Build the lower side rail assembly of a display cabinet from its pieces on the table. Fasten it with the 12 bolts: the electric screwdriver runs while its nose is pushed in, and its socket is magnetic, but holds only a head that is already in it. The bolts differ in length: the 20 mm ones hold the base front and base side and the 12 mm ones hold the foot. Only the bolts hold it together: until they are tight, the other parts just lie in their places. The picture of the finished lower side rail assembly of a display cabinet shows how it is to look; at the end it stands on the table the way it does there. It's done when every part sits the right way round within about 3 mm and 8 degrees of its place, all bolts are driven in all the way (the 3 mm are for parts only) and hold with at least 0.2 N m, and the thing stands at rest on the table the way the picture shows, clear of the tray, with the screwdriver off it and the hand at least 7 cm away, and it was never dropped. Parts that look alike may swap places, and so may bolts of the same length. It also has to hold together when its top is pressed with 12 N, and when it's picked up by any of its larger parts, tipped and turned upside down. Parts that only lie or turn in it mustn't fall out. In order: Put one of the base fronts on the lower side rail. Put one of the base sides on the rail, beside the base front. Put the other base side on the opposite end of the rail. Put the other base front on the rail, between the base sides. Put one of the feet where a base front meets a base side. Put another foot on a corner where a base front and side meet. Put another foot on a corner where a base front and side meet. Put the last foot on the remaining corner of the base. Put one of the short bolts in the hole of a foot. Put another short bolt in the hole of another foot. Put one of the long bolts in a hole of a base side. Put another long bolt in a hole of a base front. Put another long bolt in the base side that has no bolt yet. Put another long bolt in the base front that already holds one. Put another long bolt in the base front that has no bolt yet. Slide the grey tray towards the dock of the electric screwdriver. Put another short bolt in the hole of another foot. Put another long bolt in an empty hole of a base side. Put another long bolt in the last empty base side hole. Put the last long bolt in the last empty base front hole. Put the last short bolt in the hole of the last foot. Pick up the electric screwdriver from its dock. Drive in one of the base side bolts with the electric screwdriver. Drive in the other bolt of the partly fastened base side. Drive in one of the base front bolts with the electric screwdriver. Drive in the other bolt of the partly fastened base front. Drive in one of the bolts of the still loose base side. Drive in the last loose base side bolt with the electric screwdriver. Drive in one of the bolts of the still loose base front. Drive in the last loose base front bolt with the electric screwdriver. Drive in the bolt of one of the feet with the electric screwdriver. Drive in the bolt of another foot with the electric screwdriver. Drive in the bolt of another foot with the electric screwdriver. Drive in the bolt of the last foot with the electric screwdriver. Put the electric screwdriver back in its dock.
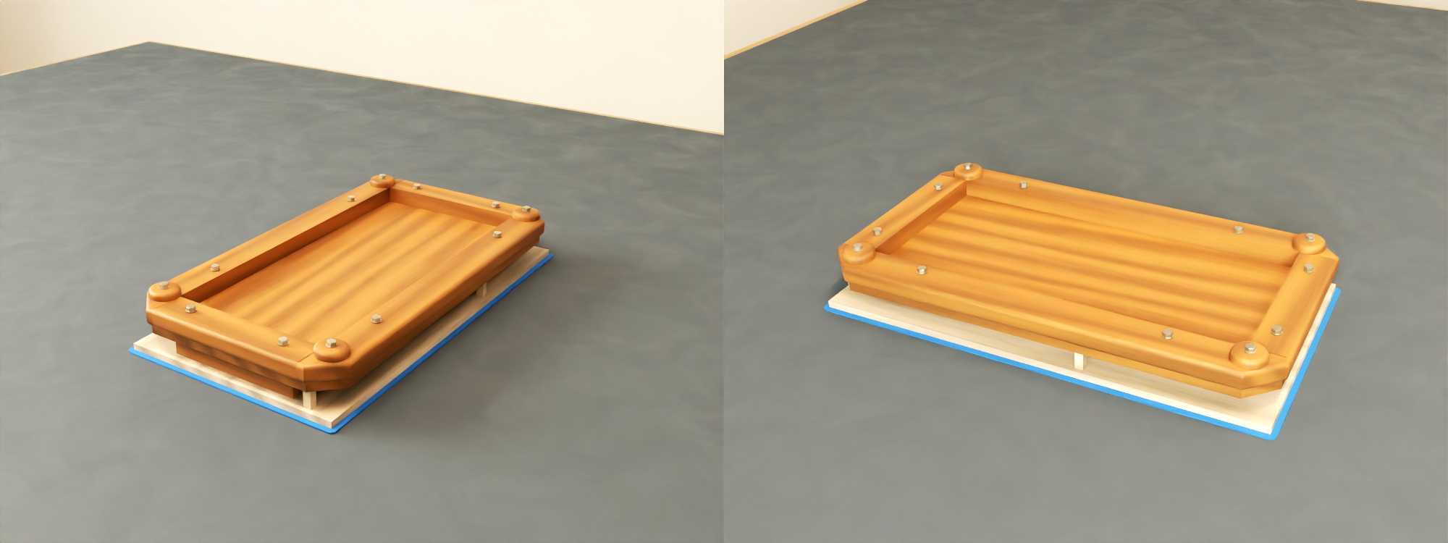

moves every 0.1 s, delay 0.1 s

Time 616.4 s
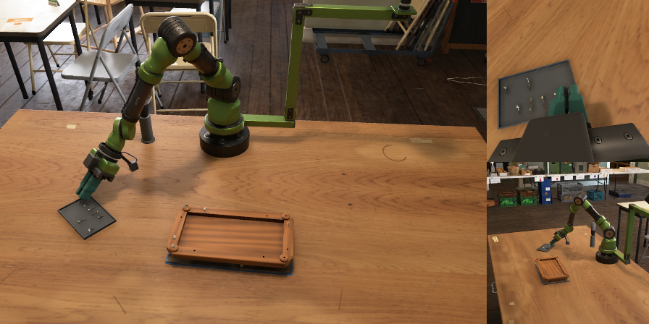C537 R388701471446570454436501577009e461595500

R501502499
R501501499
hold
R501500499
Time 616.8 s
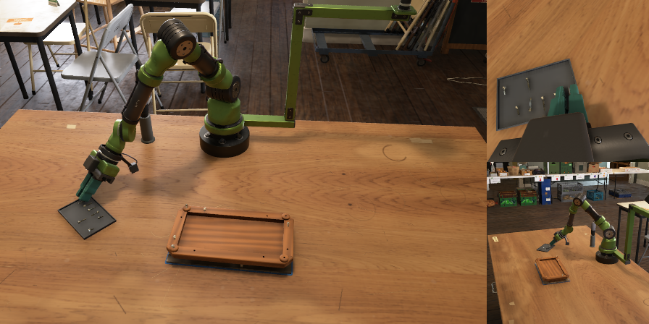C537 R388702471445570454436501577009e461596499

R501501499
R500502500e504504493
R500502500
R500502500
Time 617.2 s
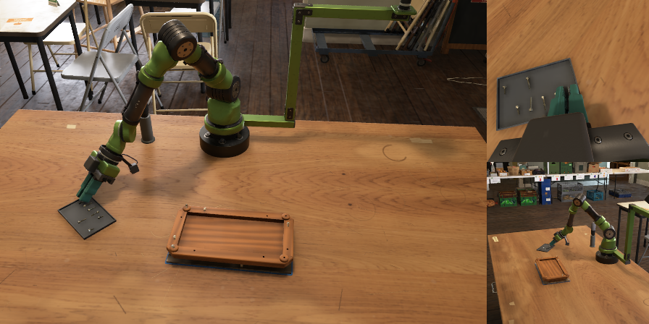C537 R388702470446570454436500577009e463597497

Re503504494
hold
hold
R500500500500500500491
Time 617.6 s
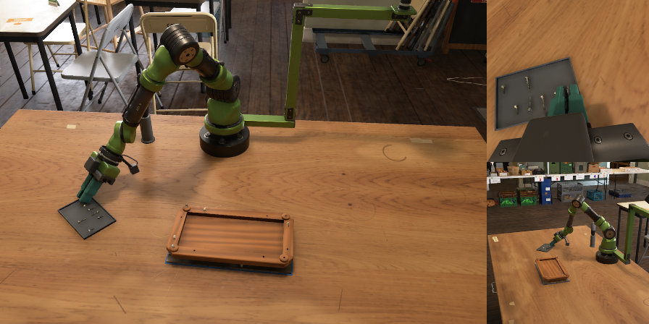C537 R388703470446570454436501577009e463598495

hold
hold
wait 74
R500499500
R502491500
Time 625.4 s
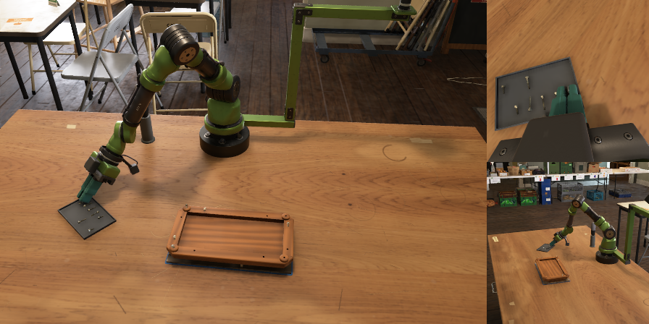C537 R388703470446570454436500577006e463598496

R506481498501499499500
R520480494504495495500
R535484490507491491500
R532489491507492492500e504478535
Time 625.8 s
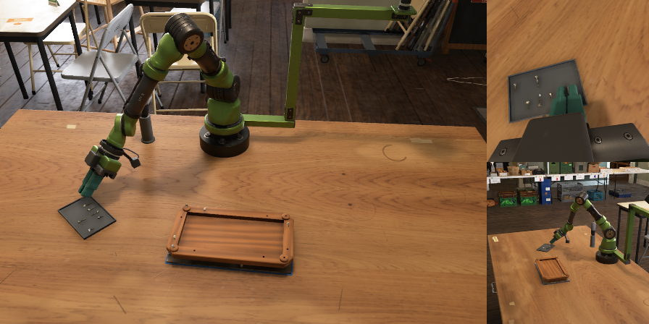C537 R395696469452575455432501573006e468588507

R521493494505495495500
R515496496503497496500
R515497496503497496500
R515497496503496496500
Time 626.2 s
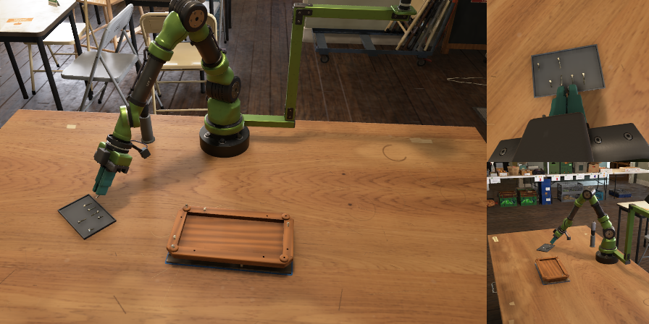C537 R405693466461582457427501568006e467583516

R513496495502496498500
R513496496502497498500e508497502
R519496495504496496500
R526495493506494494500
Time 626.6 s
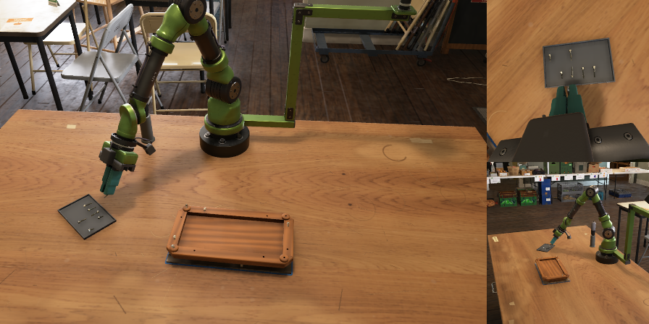C537 R411691465467585458423501564006e470581518

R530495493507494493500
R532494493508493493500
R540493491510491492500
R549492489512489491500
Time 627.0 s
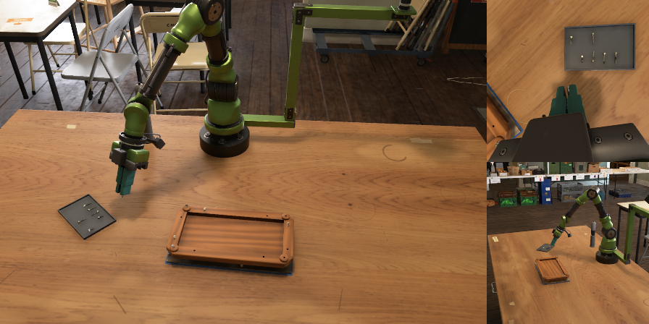C537 R425688462480592466417502555007e482581516

R553493489514488491500
R553495489515487491500
R553497488515487492500
R554496488515487492500e518507487
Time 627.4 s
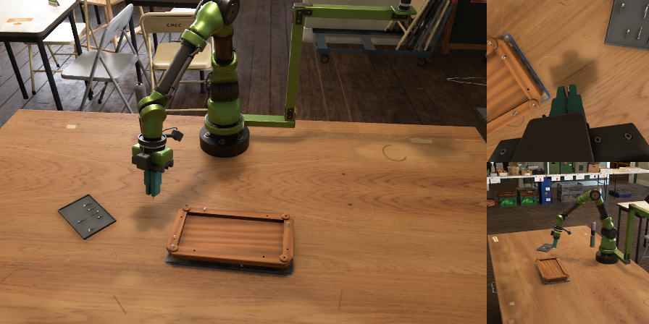C537 R449685457497599485408503539006e490581514

R555496488515487493500
R554496487515487494500
R553498488516488494500
R553499489516488495500
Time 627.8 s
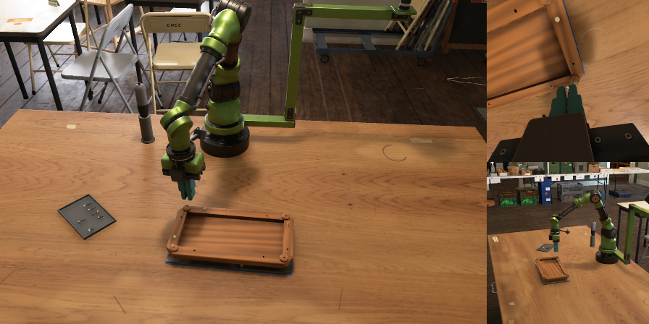C537 R470683453505600505403504524006e496585509

R552500489516487496500
R551502489517487497500
R551504488517488498500
R550504488516488498500
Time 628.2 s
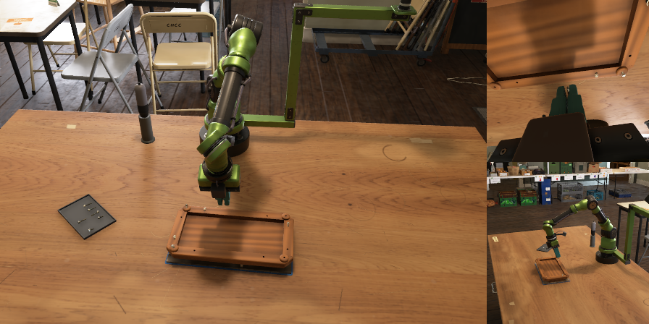C537 R496683448506593535400505503006e506597494

R547505489515489499500
R542506491514490500500
R532509495511492500500
R520512498507495499500
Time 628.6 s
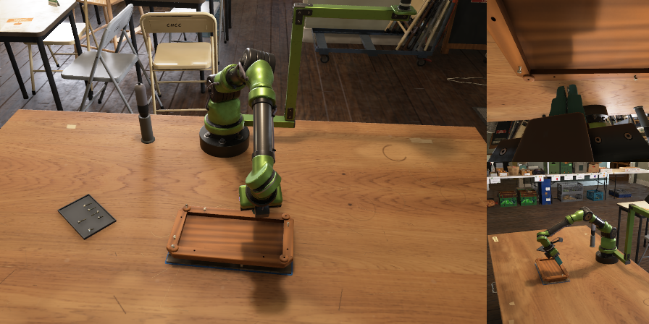C537 R516686444497583556401506487006e512613484

R509512501
R502511502e506505499
R500508502
R499505501
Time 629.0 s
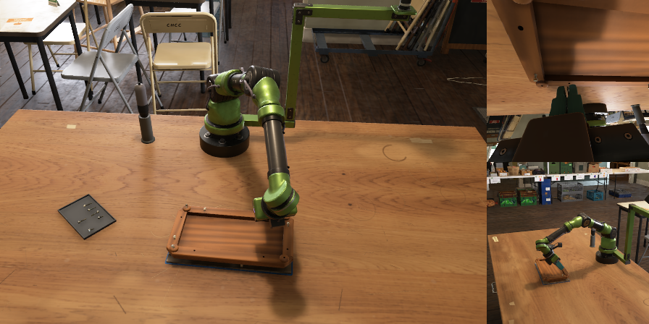C537 R519690444496580559401507485006e514616482

hold
hold
hold
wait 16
R500500501500500501500
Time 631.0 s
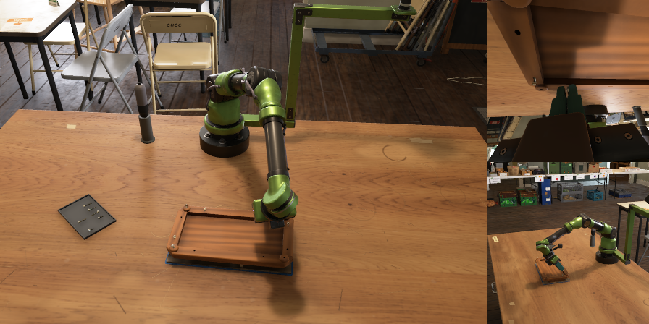C537 R519692445497581559401507485006e514616482

R500500502501500505500
R500501504501500508500
R500502505500500506500
R499502505
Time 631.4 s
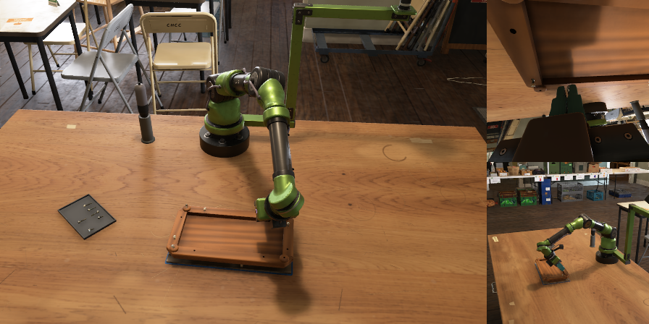C537 R519692446490580559401499485006e517617483

R499501505
R499501504
hold
R500501500
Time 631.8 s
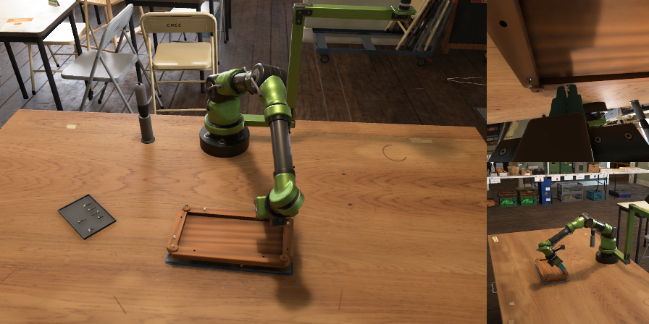C537 R519693448490580559401498485006e517615484

R500502500
hold
R500501500
R500501500
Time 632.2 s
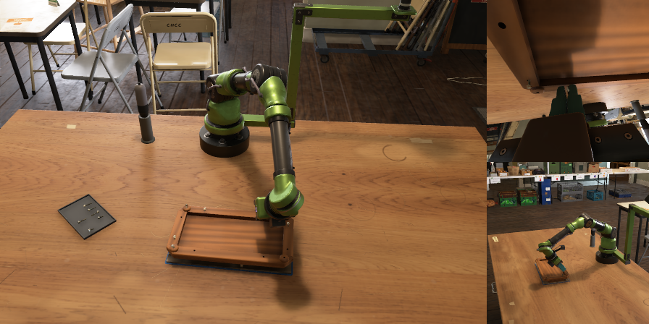C537 R519693448490580559401498485006e517616484

R500502500
hold
R500501500
R500501500
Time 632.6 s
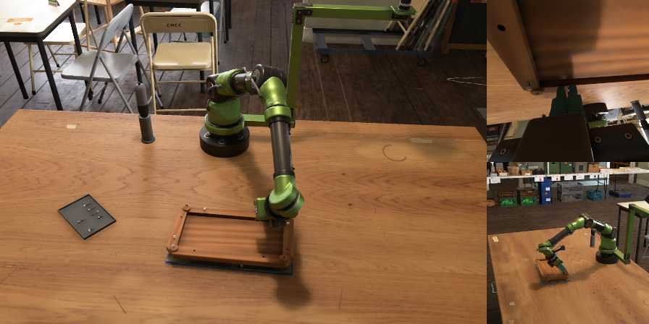C537 R519694448490580559401498485006e517616484

R500502500
R500503500
R500503500
R500503500
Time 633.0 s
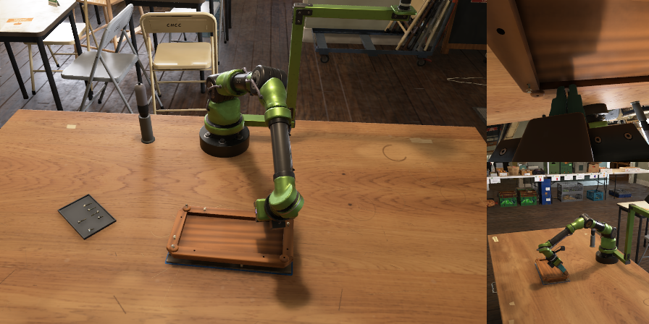C537 R519695448490580559401498485006e517616484

hold
R500500500
hold
hold
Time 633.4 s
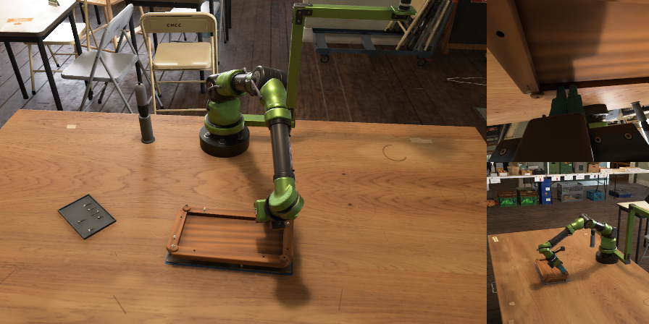C537 R519695448490580559401498485006e517617484

hold
hold
hold
hold
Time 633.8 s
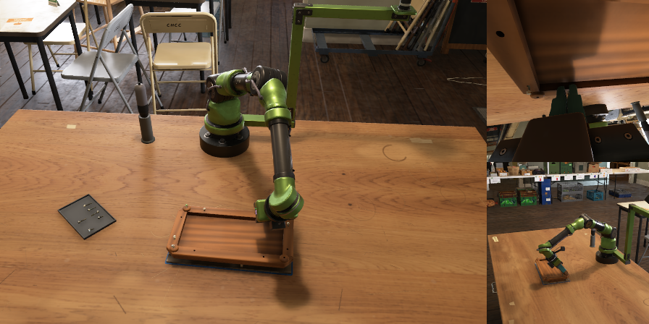C537 R519695448490580559401498485006e517617484

hold
hold
hold
hold
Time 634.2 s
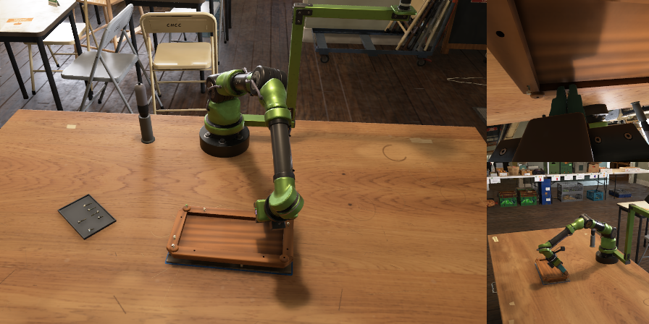C537 R519695448490580559401498485006e517617484

hold
hold
hold
hold
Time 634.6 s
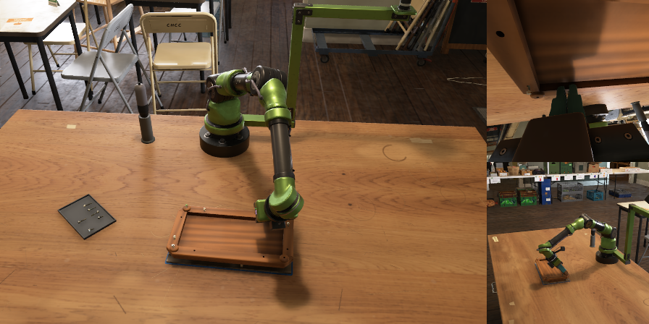C537 R519695448490580559401498485006e517617484

hold
hold
hold
hold
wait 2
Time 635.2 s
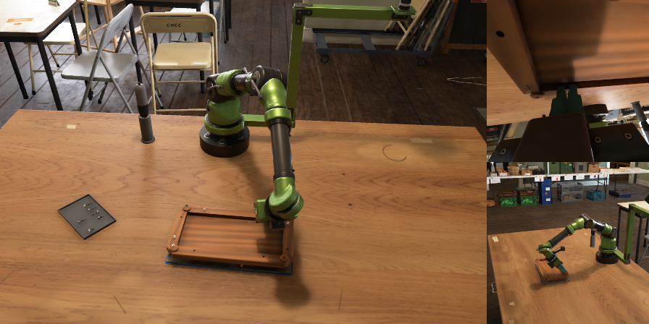C537 R519695448490580559401498485006e517617484

hold
hold
hold
hold
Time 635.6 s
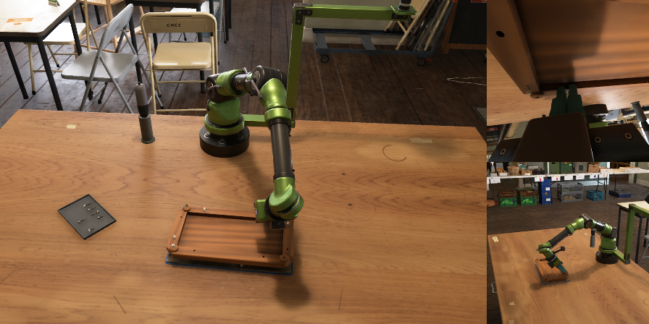C537 R519695448490580559401498485006e517617484

hold
hold
hold
hold
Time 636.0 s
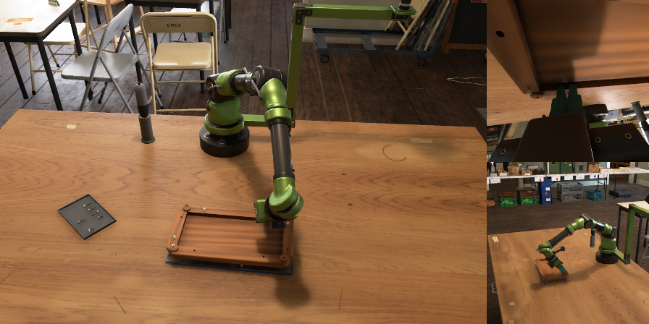C537 R519695448490580559401498485006e517617484

hold
hold
hold
hold
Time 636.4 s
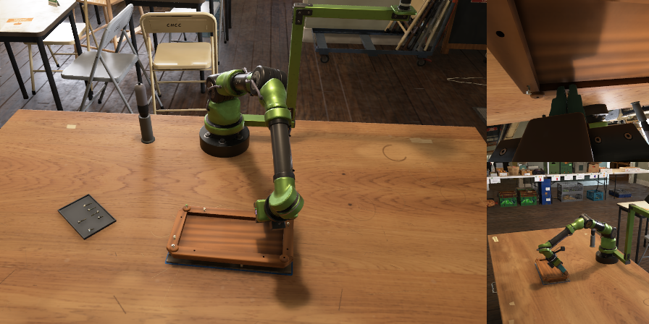C537 R519695448490580559401498485006e517617484

hold
hold
hold
hold
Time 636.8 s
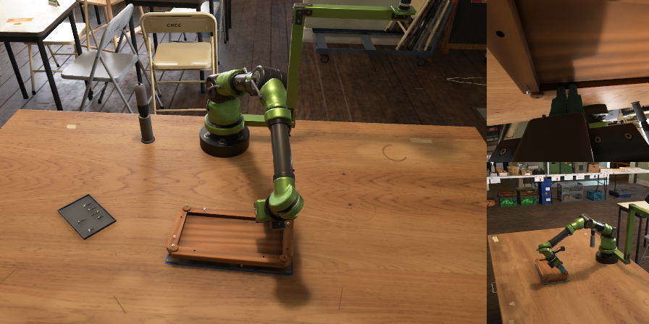C537 R519695448490580559401498485006e517617484

hold
hold
hold
hold
hold
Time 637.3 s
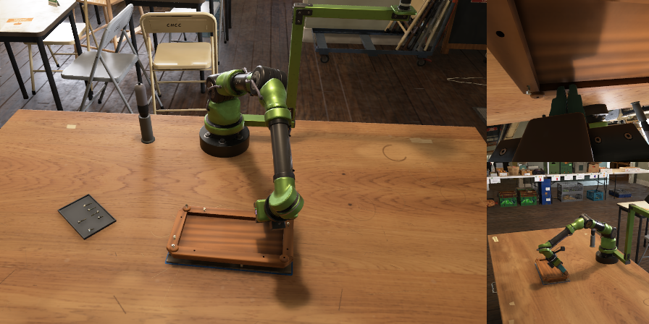C537 R519695448490580559401498485006e517617484

hold
hold
hold
hold
hold
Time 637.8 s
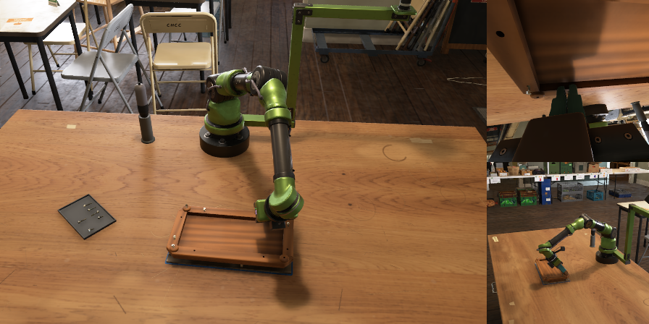C537 R519695448490580559401498485006e517617484

hold
hold
hold
hold
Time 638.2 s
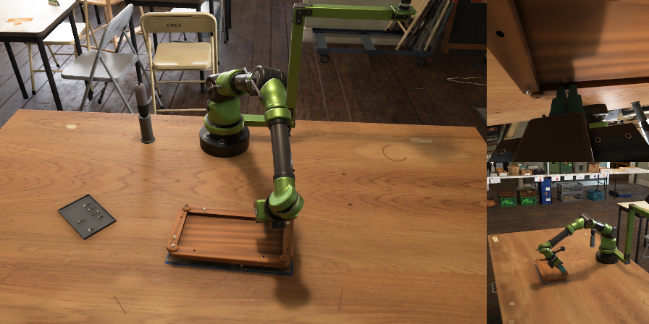C537 R519695448490580559401498485006e517617484

hold
hold
hold
hold
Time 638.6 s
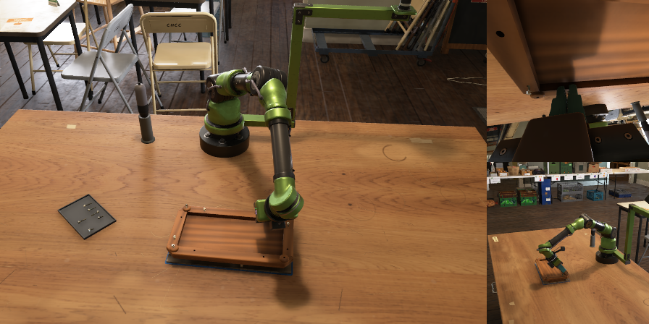C537 R519695448490580559401498485006e517617484

hold
hold
hold
hold
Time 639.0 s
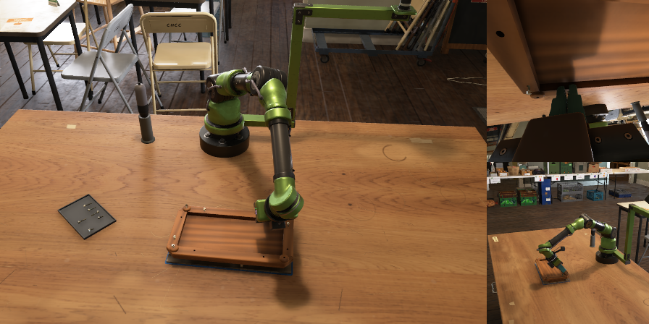C537 R519695448490580559401498485006e517617484

hold
hold
hold
hold
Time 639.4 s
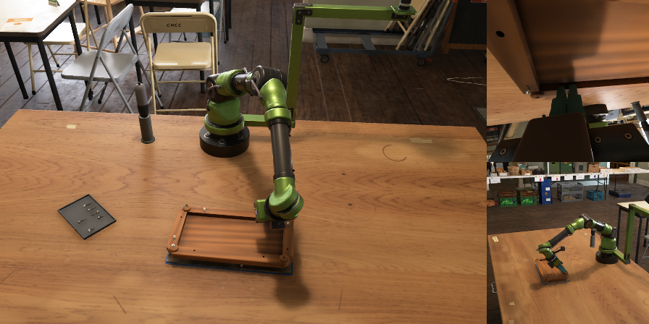C537 R519695448490580559401498485006e517617484

hold
hold
hold
hold
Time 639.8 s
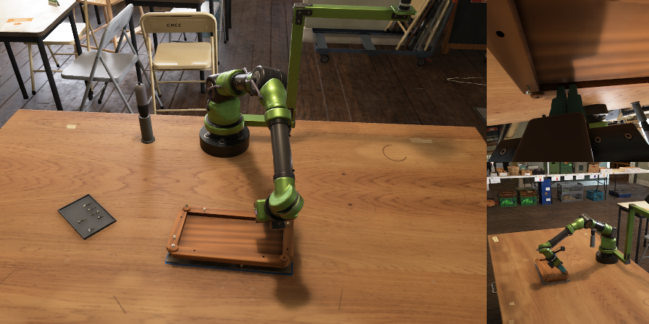C537 R519695448490580559401498485006e517617484

hold
hold
hold
hold
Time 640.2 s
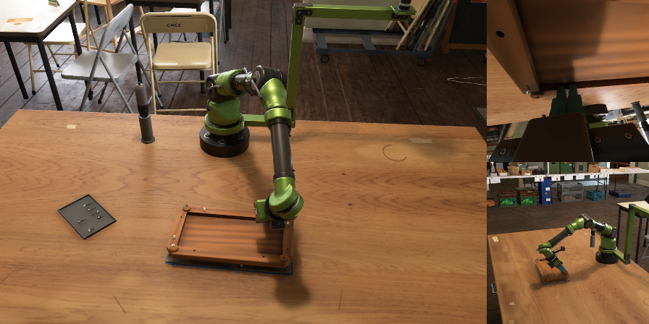C537 R519695448490580559401498485006e517617484

hold
hold
hold
hold
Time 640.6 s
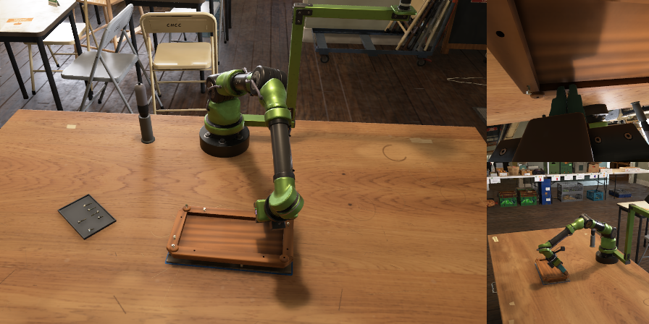C537 R519695448490580559401498485006e517617484

hold
hold
hold
hold
